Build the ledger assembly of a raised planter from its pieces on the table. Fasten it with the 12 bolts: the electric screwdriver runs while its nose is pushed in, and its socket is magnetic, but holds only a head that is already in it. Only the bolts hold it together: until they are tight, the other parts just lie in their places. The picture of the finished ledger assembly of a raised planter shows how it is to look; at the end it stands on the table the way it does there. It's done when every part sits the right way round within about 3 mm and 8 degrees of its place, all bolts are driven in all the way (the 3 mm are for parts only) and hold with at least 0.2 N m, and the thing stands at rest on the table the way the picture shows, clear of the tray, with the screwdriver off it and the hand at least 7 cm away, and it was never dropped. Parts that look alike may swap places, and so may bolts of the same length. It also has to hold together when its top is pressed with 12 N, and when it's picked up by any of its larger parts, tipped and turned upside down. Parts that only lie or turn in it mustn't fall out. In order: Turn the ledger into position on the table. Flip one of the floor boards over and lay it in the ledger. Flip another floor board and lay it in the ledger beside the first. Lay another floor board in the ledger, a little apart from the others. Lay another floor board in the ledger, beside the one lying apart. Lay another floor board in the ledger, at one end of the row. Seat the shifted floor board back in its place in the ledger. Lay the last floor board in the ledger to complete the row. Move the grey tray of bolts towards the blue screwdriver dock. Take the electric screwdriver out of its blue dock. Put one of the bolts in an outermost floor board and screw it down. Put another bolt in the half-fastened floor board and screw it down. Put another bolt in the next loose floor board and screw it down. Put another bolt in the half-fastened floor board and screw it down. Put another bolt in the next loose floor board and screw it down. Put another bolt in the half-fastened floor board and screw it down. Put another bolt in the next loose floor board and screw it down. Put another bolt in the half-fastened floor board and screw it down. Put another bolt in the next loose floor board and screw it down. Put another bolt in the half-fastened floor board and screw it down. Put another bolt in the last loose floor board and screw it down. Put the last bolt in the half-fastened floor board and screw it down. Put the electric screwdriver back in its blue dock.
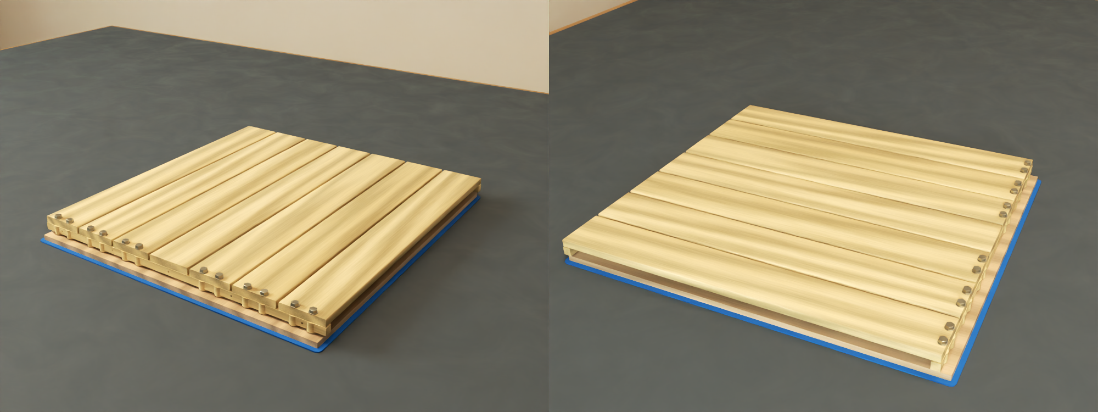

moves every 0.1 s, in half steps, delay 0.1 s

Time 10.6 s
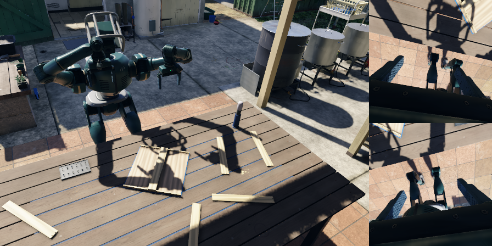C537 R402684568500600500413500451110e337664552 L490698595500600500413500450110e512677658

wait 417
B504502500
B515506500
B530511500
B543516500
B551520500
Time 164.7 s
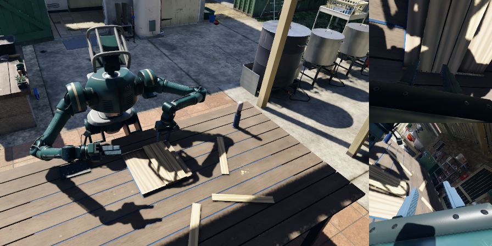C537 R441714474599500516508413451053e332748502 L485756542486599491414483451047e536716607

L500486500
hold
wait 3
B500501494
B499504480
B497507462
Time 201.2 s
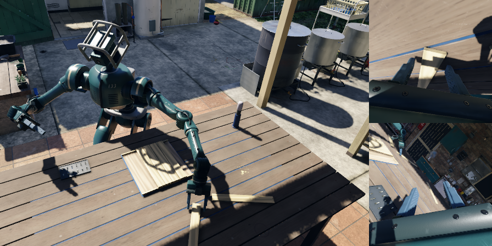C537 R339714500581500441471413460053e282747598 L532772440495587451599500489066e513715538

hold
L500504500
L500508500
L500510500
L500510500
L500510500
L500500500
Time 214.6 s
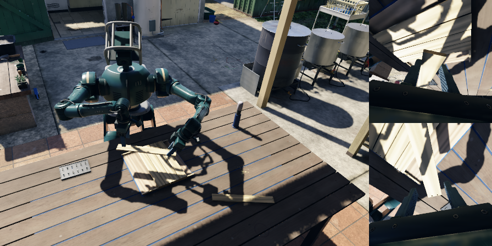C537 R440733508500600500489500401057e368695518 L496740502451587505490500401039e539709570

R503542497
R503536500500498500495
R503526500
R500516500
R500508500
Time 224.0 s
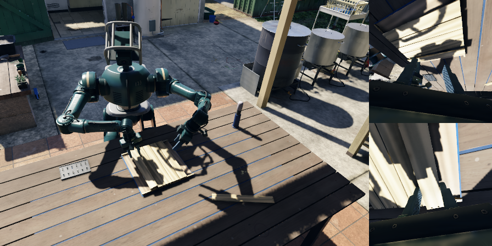C537 R448768521513599507414515451039e365716518 L503727501451587505490500401054e538702569

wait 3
R502504501
R502506501
R500508500
R500508500
R500510500
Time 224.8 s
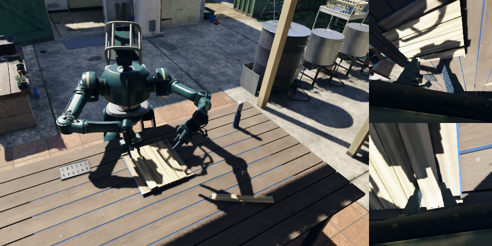C537 R448769521513599507414515451039e365716518 L503727501451587505490500401054e538702569

R500508500
R500498500
hold
hold
R500500500
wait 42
R500500500500500500514
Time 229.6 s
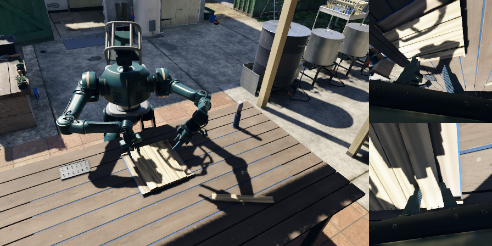C537 R448770521513599507414515451039e365717518 L503727501451587505490500401054e538702569

hold
R500500500500500500505
hold
hold
R500498500
hold
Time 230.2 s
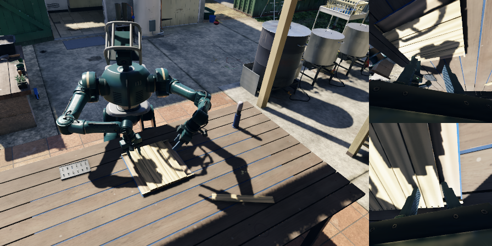C537 R448770521513599507414515451046e365717518 L503727501451587505490500401054e538702569

R500490500
R500482500
R500468500
R498456499
R500448500
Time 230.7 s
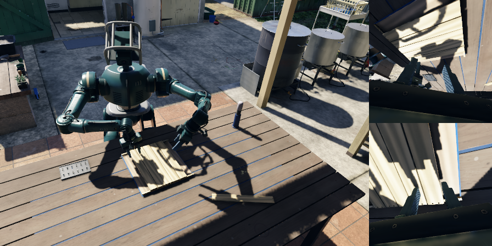C537 R448766521513599507414515451046e365715518 L503727501451587505490500401054e538702569

R500448500
R502458501
R500468500
R500482500
hold
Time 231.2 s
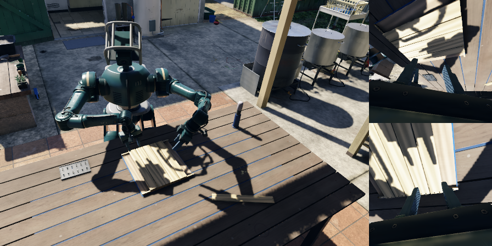C537 R448755521513599507414515451046e366709517 L503727501451587505490500401054e538702569

hold
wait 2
B500500498
B499501492
B497502483
B495503473
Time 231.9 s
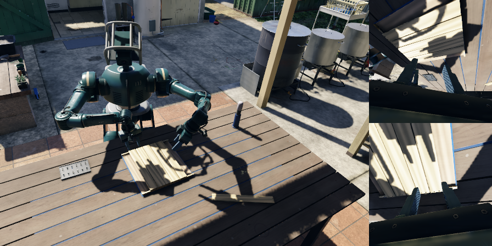C537 R447754521513599507414515451046e365709518 L502727500451587506489500401054e538702569

B493505463
B491506454
B490507446
B489508439
B488509434
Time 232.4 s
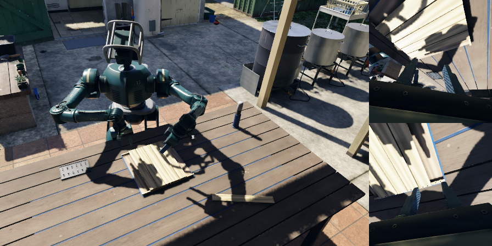C537 R433754523514599505407515466046e349709536 L484727494452587513473500404054e529702554

B487510427
B486510422
B486510418
B486511416
B486511416
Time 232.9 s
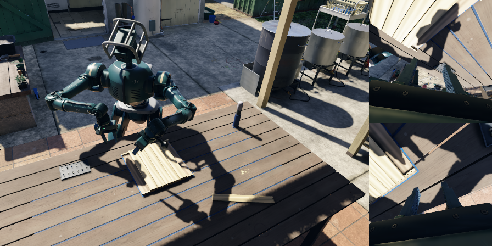C537 R412754531515599501402515490046e335709561 L454727490457587525450500413054e514702538

B485512415
B485511416
B486511419
B486510422
B487509427
